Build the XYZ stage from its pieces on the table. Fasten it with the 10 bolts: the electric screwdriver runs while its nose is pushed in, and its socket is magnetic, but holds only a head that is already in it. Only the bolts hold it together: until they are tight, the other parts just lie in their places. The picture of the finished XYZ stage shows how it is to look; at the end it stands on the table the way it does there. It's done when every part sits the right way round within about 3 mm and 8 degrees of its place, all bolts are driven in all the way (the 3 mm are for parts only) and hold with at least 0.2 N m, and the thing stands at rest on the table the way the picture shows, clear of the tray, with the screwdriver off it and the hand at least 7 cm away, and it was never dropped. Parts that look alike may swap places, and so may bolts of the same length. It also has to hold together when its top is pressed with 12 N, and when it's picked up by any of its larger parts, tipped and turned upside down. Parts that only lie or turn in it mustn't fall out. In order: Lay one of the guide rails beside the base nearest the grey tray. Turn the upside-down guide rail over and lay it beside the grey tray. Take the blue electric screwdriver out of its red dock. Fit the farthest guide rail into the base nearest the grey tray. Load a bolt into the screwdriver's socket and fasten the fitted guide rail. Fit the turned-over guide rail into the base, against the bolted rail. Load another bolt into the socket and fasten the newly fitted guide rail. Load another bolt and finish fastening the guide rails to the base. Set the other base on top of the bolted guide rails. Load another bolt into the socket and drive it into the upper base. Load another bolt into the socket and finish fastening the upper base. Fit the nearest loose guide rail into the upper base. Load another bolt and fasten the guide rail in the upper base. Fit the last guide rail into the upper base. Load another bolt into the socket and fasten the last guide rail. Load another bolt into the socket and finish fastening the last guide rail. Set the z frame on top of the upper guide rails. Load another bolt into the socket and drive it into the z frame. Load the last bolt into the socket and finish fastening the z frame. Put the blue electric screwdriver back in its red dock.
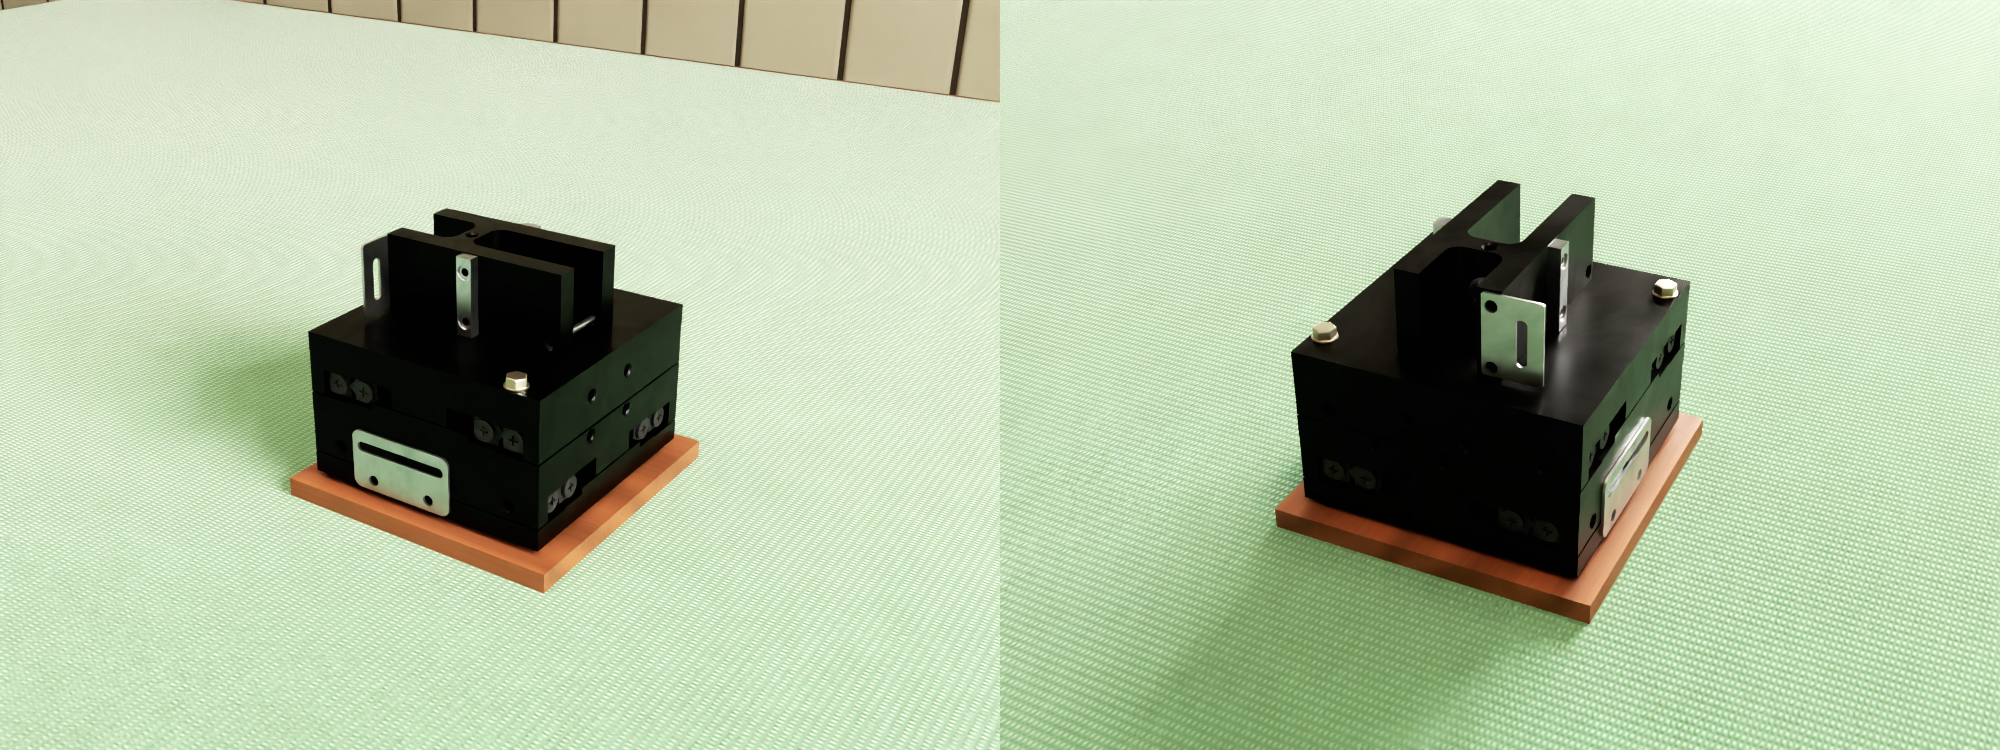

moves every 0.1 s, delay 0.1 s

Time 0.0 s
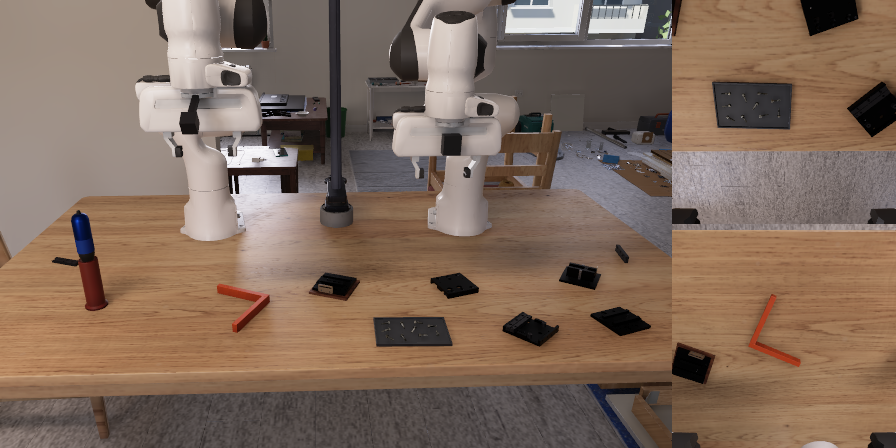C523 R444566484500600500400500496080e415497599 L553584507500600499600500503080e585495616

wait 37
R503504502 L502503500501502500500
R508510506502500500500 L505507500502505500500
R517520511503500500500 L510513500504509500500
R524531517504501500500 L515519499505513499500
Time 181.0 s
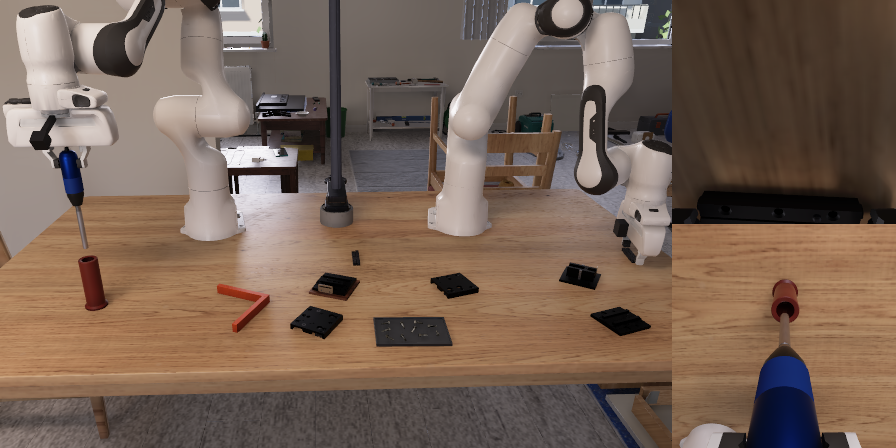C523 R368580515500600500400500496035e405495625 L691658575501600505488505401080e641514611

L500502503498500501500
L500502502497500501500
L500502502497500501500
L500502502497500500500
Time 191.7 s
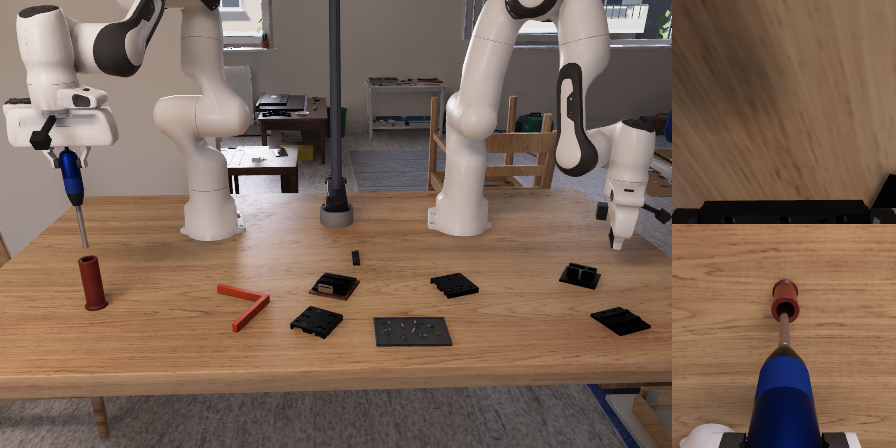C523 R368580515500600500400500496035e405495625 L671644564501600500463500407077e623502614

L453492474500514501500
L452495476500514501500
L452496476500513500500
L451496476500512500500
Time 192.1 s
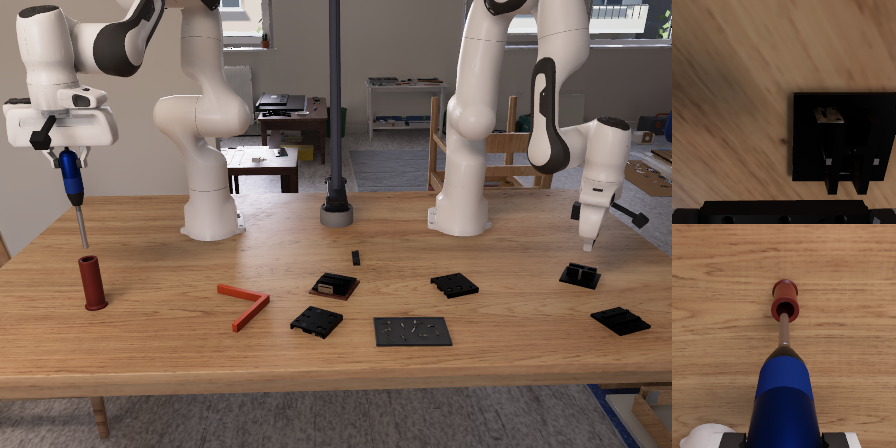C523 R368580515500600500400500496035e405495625 L651640553500600500444500417077e612499609

L450496476500512501500
L450496477500512501500
L450496480500512500500
L449495482500512500500
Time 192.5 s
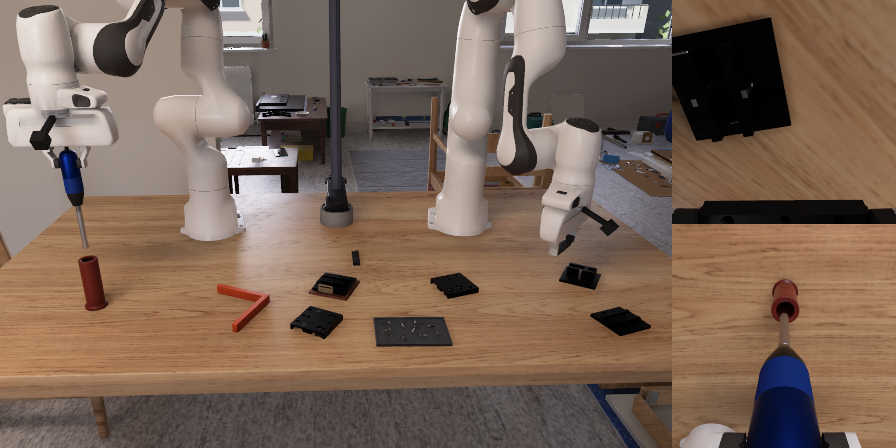C523 R368580515500600500400500496035e405495625 L629639543500600500431500428077e601497606

L450496483500512501500
L450497484500511501500
L449499484500511500500
L447499485500511500500
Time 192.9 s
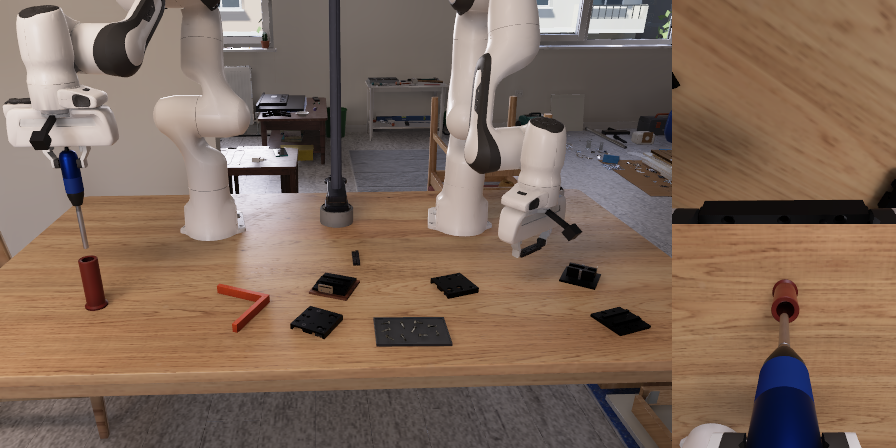C523 R368580515500600500400500496035e405495625 L608637536500600500419500441077e592497605

L447499488500512501500
L447499489499512501500
L446500491500512501500e515504488
L446500492500512501500
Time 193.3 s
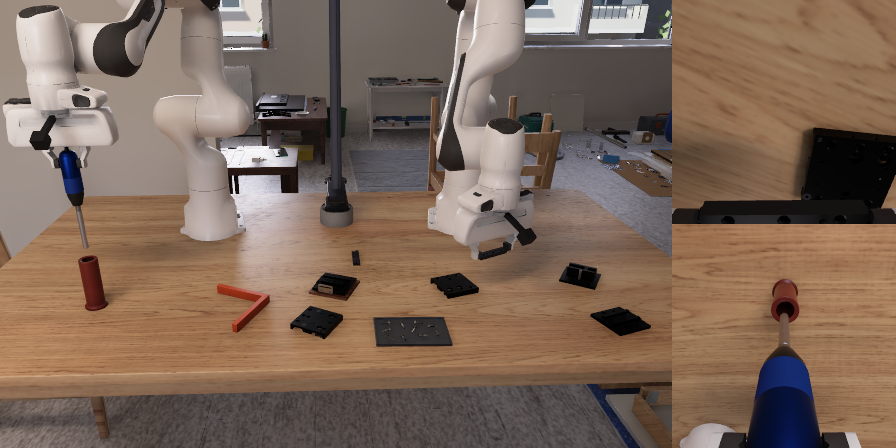C523 R368580515500600500400500496035e405495625 L585636530501600500410501456077e592498603

L446500494500512501500
L446500495500512501500
L447500496500513501500
L447500497500514501500
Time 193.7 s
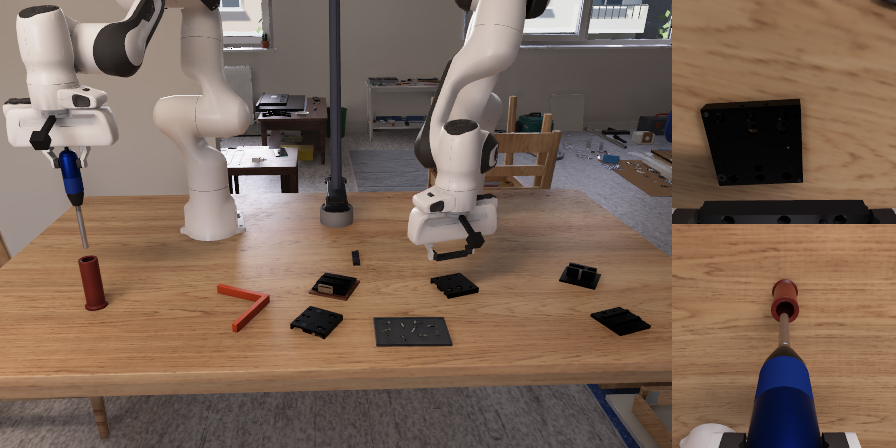C523 R368580515500600500400500496035e405495625 L561636528501600500404501472077e596500596

L446501497500514501500
L445501498500514501500
L446502500500514501500
L446503501499515501500
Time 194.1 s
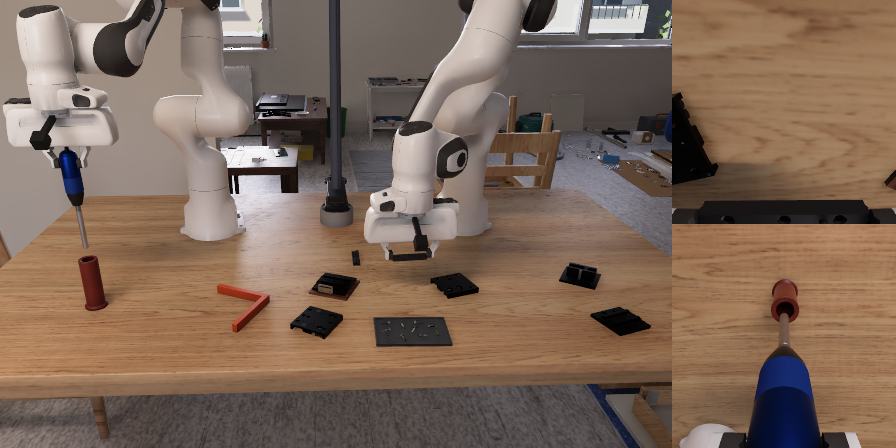C523 R368580515500600500400500496035e405495625 L538637527500600501400500493077e596505585

L446505501499516501500
L446507501500516501500
L448510501500517500500
L453514501500516500500
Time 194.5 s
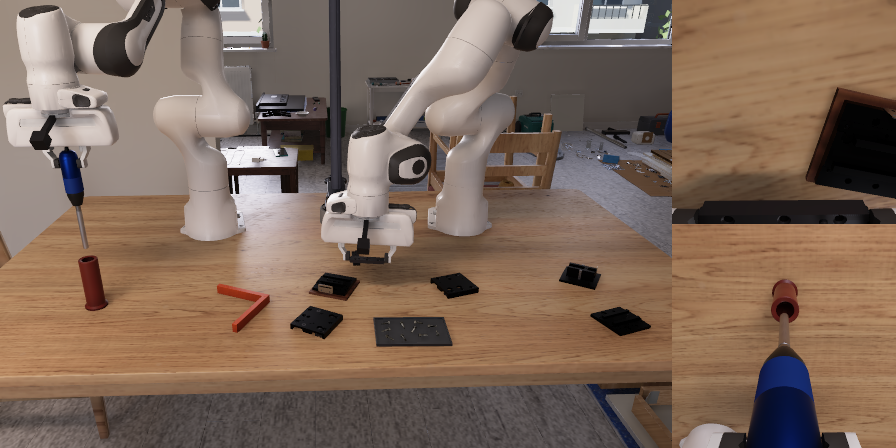C523 R368580515500600500400500496035e405495625 L514639527500600501401500517077e591513573

L461519502499513501500
L474520502499508501500
L487517501499504501500
L496511498
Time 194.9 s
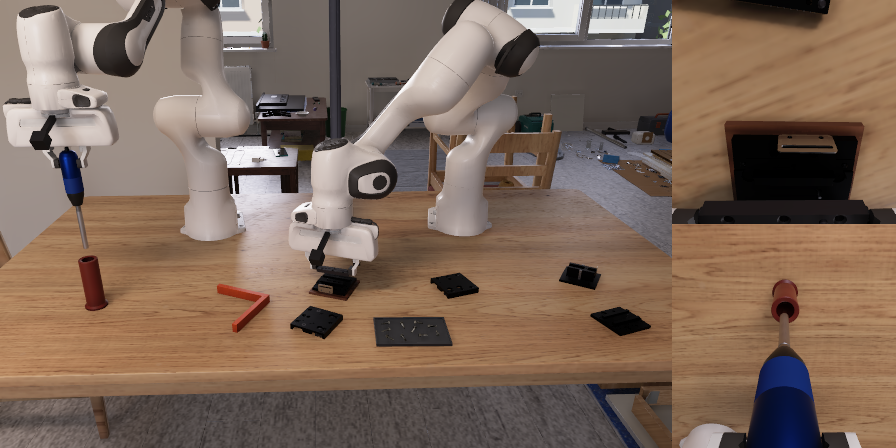C523 R368580515500600500400500496035e405495625 L498647528501600501406500535077e582523563

L500506498
hold
hold
L500499500
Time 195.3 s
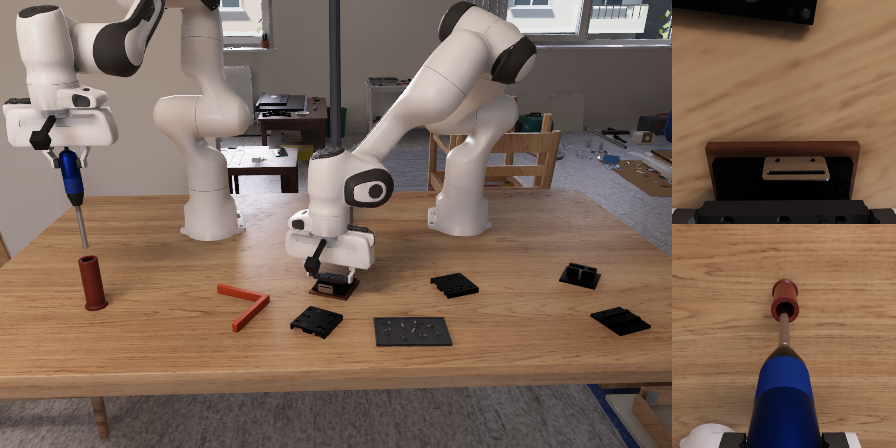C523 R368580515500600500400500496035e405495625 L496650527500600500407500536077e581526562

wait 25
L500500500
L500502500
L500503500
L500505499
L500506499
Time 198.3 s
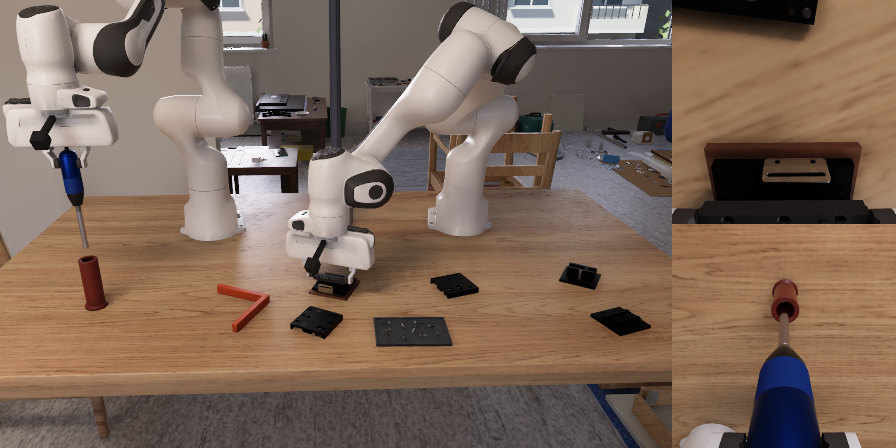C523 R368580515500600500400500496035e405495625 L496650527500600500407500536077e581526561

L500505499500499501500
L500503500
L500501500
hold
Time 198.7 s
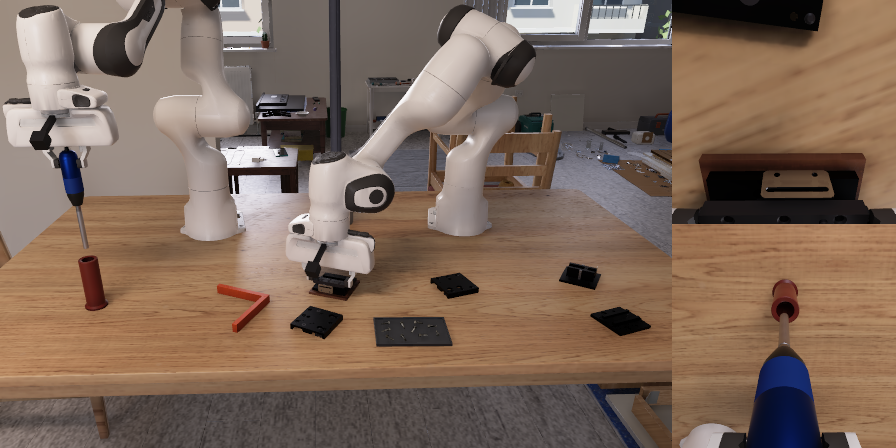C523 R368580515500600500400500496035e405495625 L496652527499600500407499535077e580527560

hold
L500500500
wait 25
L500500500
L501502500
L501504501
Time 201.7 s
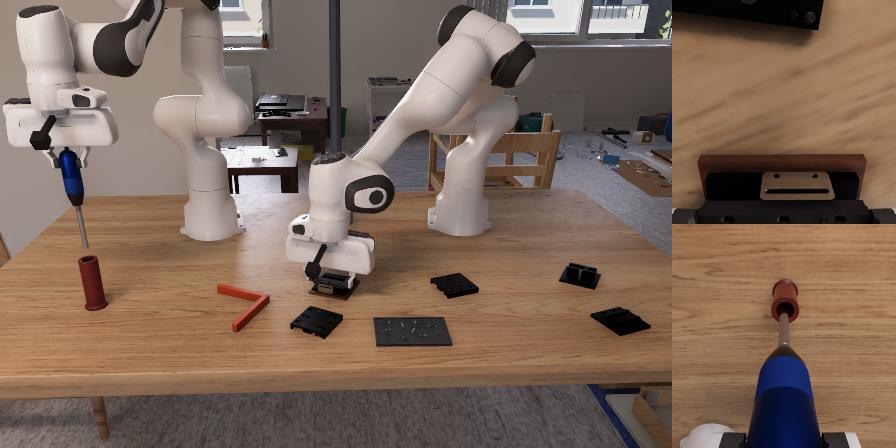C523 R368580515500600500400500496035e405495625 L496653527499600500407499535077e580527560

hold
L500502501
L500502501
L500502501
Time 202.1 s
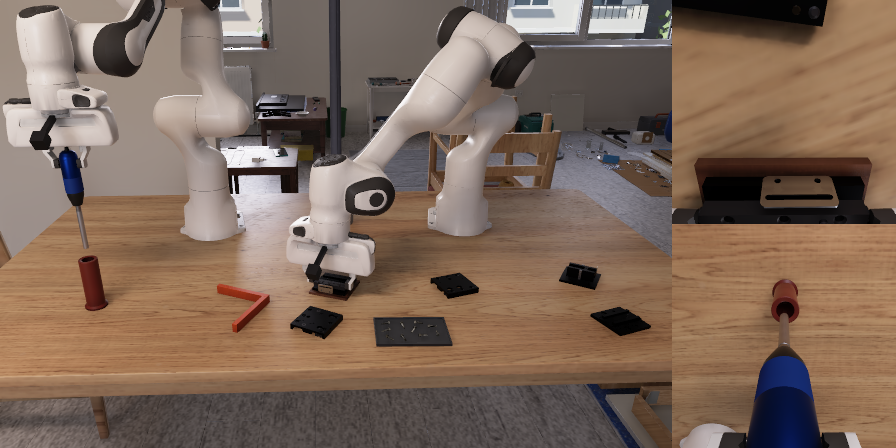C523 R368580515500600500400500496035e405495625 L497654527499600500406499535077e580528560

L500501501
L500501500
L500501500
L500501500
